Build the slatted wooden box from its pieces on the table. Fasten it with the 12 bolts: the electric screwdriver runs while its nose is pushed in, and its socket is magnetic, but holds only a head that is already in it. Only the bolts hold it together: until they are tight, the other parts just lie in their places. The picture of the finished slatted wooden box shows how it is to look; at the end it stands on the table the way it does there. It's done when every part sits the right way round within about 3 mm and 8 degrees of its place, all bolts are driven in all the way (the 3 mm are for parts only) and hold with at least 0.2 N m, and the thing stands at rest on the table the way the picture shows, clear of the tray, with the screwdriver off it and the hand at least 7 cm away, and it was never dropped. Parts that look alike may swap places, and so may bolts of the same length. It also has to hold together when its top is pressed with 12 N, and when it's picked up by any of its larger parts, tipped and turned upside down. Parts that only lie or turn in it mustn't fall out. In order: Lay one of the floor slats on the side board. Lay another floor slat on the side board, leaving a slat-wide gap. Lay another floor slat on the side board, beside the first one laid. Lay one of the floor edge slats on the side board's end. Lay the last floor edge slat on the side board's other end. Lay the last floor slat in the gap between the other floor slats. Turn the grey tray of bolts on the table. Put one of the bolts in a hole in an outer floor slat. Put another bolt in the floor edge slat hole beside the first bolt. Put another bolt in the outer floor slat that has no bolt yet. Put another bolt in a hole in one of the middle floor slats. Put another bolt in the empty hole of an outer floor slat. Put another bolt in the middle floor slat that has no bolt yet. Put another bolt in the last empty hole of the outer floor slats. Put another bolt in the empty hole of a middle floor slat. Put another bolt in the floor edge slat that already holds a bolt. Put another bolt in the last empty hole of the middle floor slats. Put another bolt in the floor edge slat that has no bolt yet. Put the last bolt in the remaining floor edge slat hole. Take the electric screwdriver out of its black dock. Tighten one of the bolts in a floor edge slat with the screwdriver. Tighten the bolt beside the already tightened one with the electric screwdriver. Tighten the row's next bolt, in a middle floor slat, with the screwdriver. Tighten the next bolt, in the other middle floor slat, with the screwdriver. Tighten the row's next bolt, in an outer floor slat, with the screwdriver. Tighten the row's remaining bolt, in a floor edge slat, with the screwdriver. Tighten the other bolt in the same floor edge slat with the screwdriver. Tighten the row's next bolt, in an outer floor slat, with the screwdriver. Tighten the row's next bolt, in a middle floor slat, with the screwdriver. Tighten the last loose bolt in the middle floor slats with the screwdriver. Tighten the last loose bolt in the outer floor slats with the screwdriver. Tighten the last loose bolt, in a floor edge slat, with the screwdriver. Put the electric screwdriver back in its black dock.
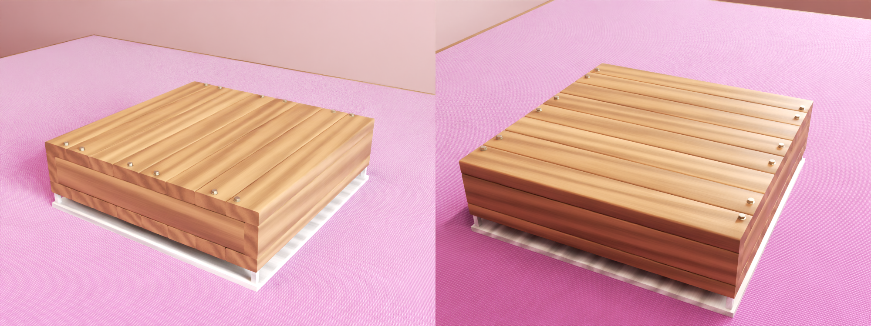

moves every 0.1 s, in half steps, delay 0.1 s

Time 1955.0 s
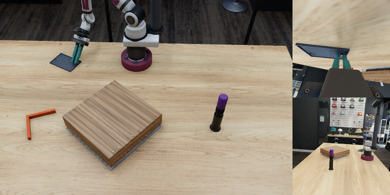C548 R398767554467571438588500453010

R502504502
R500504500
R500502500
hold
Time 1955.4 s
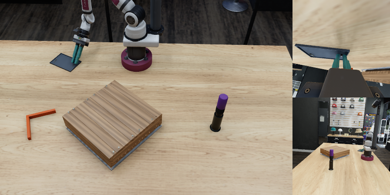C548 R398768554467571437589500454010

R500500500500500500490
hold
hold
hold
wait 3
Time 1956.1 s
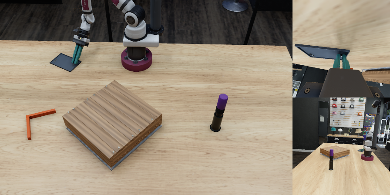C548 R398768554467571437589500454006

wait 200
R500494500
R500480500500498500500
R504464490504492503500
R511452471508476512500
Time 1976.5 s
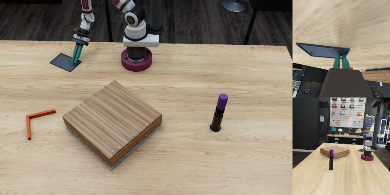C548 R398766555467571437589500454006

R519448452511462518500
R525454439510452522500
R528462434512446526500
R530468432511446528500
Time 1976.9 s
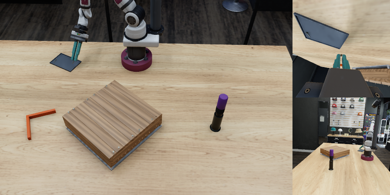C548 R402756546474573437596514478006

R533472431509446528500
R535474431507444528500
R538476432507444528500
R540480434505444529500
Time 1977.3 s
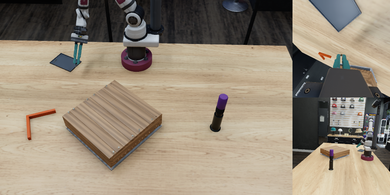C548 R408749531485574435592535518006

R540480434505444529500
R542480434503446529500
R544480435503446529500
R546482435501444529500
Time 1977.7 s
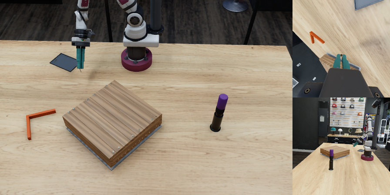C548 R417745517495576435568550554006

R548484435499444528500
R548484435499446528500
R550486436497446528500
R552486436495444528500
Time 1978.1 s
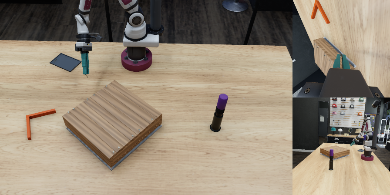C548 R427741503504577436529560575006

R556486437495444530500
R557486439495444530500
R559488439493444527500
R559488439491446527500
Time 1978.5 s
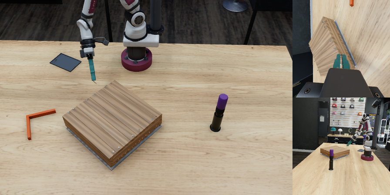C548 R438738489513578439484563576006

R561488440489446527500
R565488442489444527500
R567490445489444527500
R566490447487444526500
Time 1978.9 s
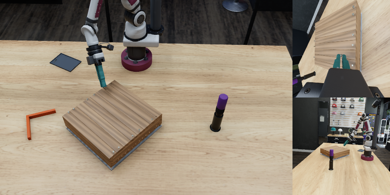C548 R452736477521578441443559558006

R568490447485444526500
R570492449485444526500
R573494452484446524500
R573492454484446524500
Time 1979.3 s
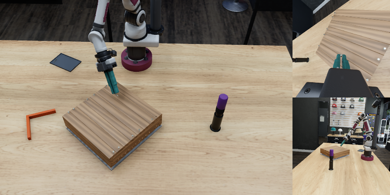C548 R466734465529578445415547523006

R573492454484446524500
R575496456482444521500
R576498459480444521500
R578500461478444521500
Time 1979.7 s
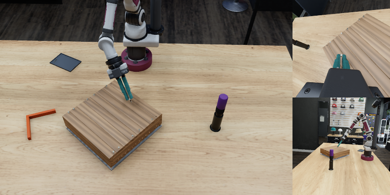C548 R482733456536578449407531482006

R579504465478446521500
R579510467478446521500
R572516470481452517500
R555526477484462511500
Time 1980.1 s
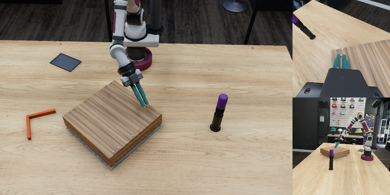C548 R499734448543578454419511443006

R537530486488474508500
R517526493493488505500
R504520499498496502500
hold
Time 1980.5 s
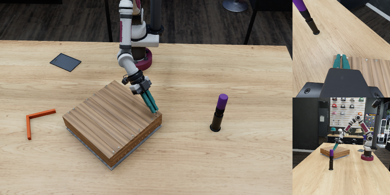C548 R507740445547577456431500427006

hold
hold
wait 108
R500504500
R500508502
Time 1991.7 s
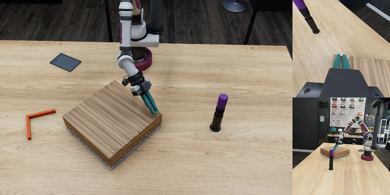C548 R507741445547577457432500427006

R500508502
R500506500
hold
R500502500
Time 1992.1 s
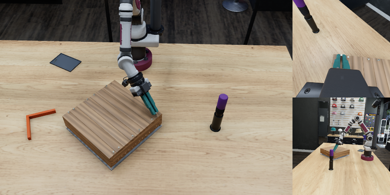C548 R507743445547577457432500427006

R500502500
R500502500
R500502500
R500504500
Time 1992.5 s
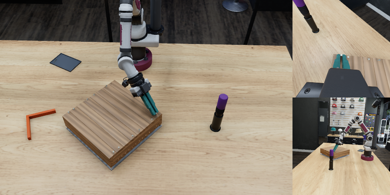C548 R507743445547577457432501427006

hold
R500504500
R500506500
R500506500
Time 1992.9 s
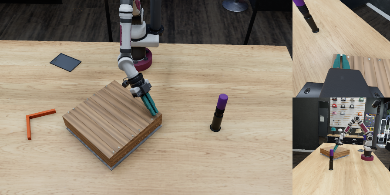C548 R507744445547577457432501427006

R500506500
R500508500
hold
hold
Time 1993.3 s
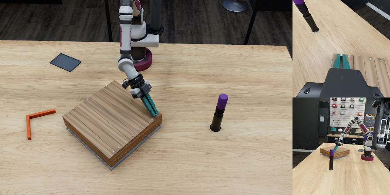C548 R507746445547577457432501427006

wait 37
R500500500500500500514
R500500500500500500506
hold
hold
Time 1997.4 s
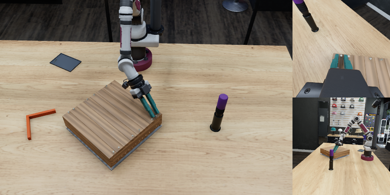C548 R507746445547577457432501427012

hold
hold
hold
hold
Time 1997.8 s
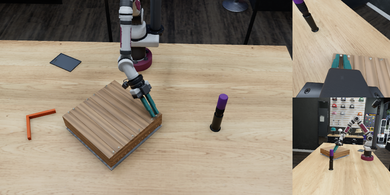C548 R507746445547577457432501427012

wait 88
R500494500
R500480502
R493466505500504498500
R469458513508520491500
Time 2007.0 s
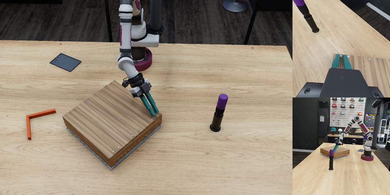C548 R507743445547577456431501427012

R443458524513534486500
R423468535518544481500
R413480542520552477500
R411488545520554477500
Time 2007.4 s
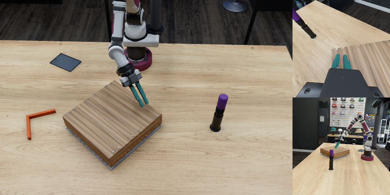C548 R494735451544576452415516449012

R412494548520554477500
R412498549521554475500
R414500550519554475500
R416500550519554475500
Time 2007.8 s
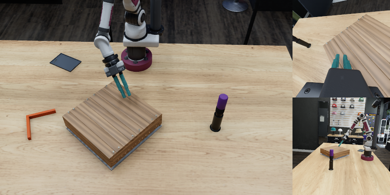C548 R475733462537575446408537489012

R418502551517554475503
R418506553517556473500
R419508555515556472496
R423508556515554472500
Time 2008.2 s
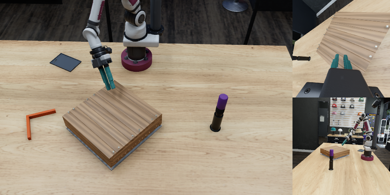C548 R457733473530575441422555530015

R425508558513554472500
R427510558513554472500
R427510558511554471500
R427510558511554471500
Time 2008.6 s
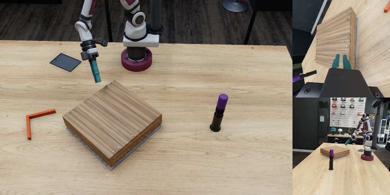C548 R442735485522574437453565560011

R426512560509554469500
R428512560508554469503
R430514561508554469500
R432516561508554469500
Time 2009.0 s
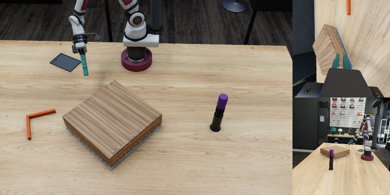C548 R426737498513574434497567574011

R430516563506554468496
R432516565504554468500
R431516567503556470500
R433518567501556470500
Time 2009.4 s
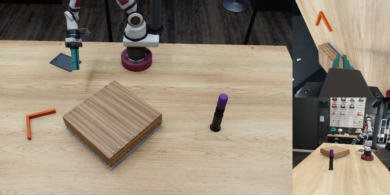C548 R412740512504573432541561568010

R433520569500554467500
R433522571500554467500
R435522572500554467500
R437524572497554469500
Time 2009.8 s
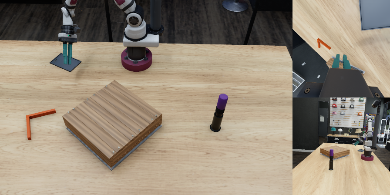C548 R397744527495573431577546543010

R436526574495554469500
R435526578493554468500
R437528580493554468500
R439534583493556470500
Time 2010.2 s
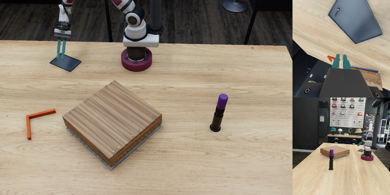C548 R384749543486572432596526507010

R445540580491554472500
R453544573490546474500
R463546560494538479500
R475540536498524487500
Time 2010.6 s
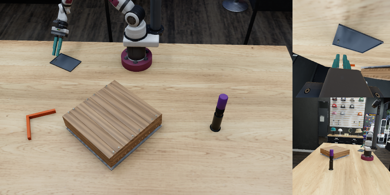C548 R373758559477571433596504471010

R487530518499512496500
R495516507500506500500
hold
hold
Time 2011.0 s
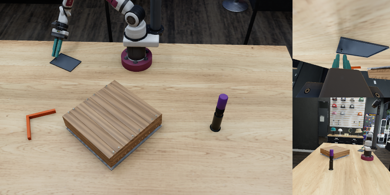C548 R371763563474571434593500463010

hold
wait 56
R500504502
R499514504
R499520504
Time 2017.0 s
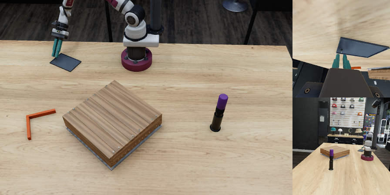C548 R371763563474571434593500463010

R502518502
R502512500500502500500
R500506500500504500500
R500502500502504500500
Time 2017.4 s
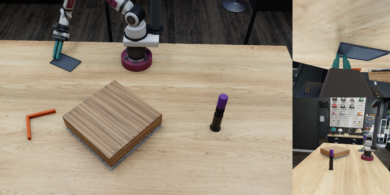C548 R371767563474571434593500463010

R500500500502504500500
R502500498500504500500
R500500500500504500500
R500500500500504500500
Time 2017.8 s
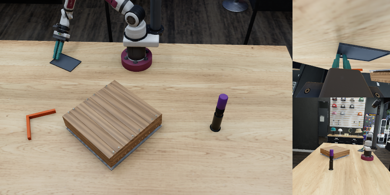C548 R371767563472571436592500460010

R502500498500504500500
R502498498500506500500
hold
R500500500500504500500
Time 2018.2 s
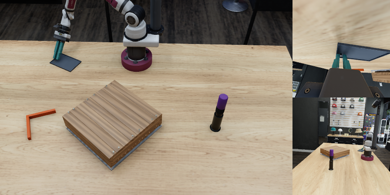C548 R371767563469571437590500457010

R500502500500504500500
R500500500500504500500
R502500500500504500500
R502500500500504500500
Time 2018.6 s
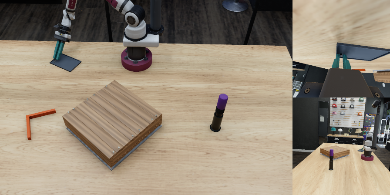C548 R371767563467571438589500454010

R500500500500504500500
R500500498500504500500
R500500498500504500500
R500500500500504500500
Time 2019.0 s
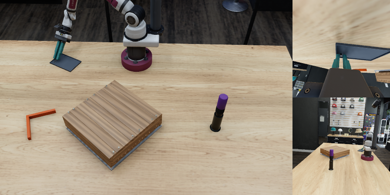C548 R372767563466571439587500451010

R502500500500504500500
hold
R500504500
R500506500500500498490
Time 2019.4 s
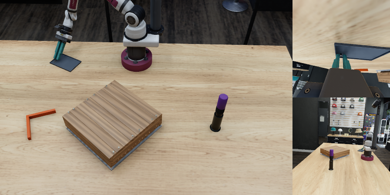C548 R372767563464571440586501449010

hold
hold
hold
hold
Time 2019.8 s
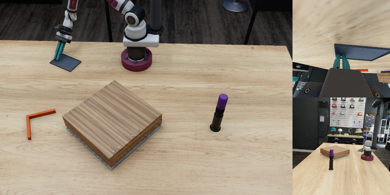C548 R372768563464572440586500449006

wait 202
R500494500
R502480500
R511464494498496498500
R532450481495484491500
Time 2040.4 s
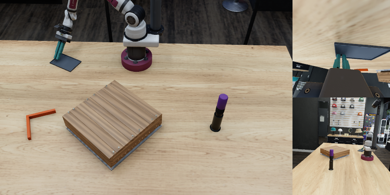C548 R372766563464572440586500449006

R554444469497470483500
R572448460498460475500
R586454452501454470500
R592458451506452467500
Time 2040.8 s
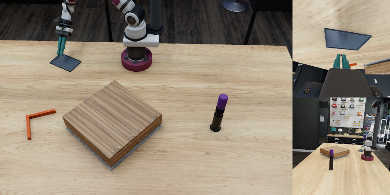C548 R382755557483574435593490465006

R592462451512450466500
R592468453518450467500
R589470455524450470500
R585472458529450473500
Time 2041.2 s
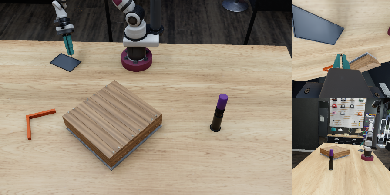C548 R402747546523579443595470497006

R580474459532452477500
R576474459535454484500
R572476458540456491500
R568478457541456497500
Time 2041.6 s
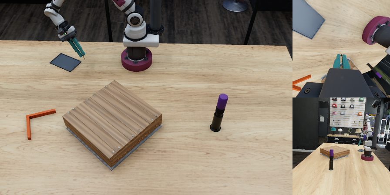C548 R419741537549584476587454519006

R565480457542458503500
R559484455541458511500
R555486453537460519500
R551486450534462524500
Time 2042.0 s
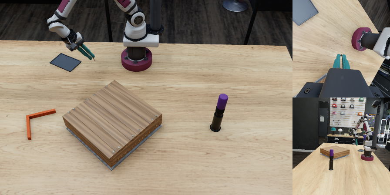C548 R432737528547586520581449531006

R548488448531462532500
R545492443526462537500
R543496441519464540500
R542498436511464543500
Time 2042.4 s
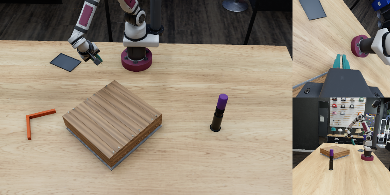C548 R442734516515585550581460543006

R541502430504464545500
R539508426498466546500
R539516430493468541500
R530528444491474531500
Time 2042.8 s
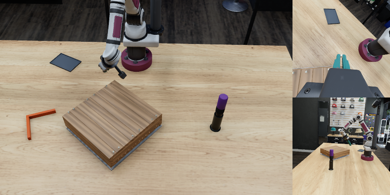C548 R451734501472580554576485563006

R521534463490482521500
R511530482494492509500
R503520494
R500510500
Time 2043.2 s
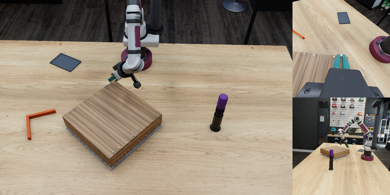C548 R456740493452576544568500573006

hold
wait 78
R500502500
R500504498
R500504498
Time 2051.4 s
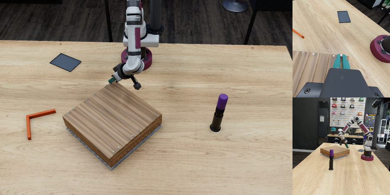C548 R456742493452576544568500573006

hold
R500504500
hold
R502504500
